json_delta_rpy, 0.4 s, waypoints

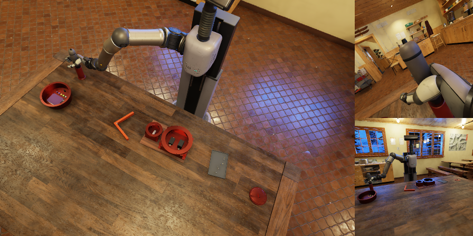R 383 -672 145, 75 -63 -22, -64 -77 2, 46, tips 13 11 105, 17 70 105, 4 68 105, -10 69 103. Base. Camera 977 258 1168, -50 -17 -85, -47 88 10

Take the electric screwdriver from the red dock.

{"arm": {"position": {"x": 0.1, "y": 0.0, "z": 0.0}, "grip": 0.00, "thumb": {"thumb_x": 2.0, "thumb_y": 34.3, "thumb_z": -9.1}, "index": {"index_x": 0.0, "index_y": -21.4, "index_z": -4.1}, "middle": {"middle_x": 0.0, "middle_y": -14.8, "middle_z": -3.2}, "ring": {"ring_x": 0.0, "ring_y": -5.0, "ring_z": 0.0}}}
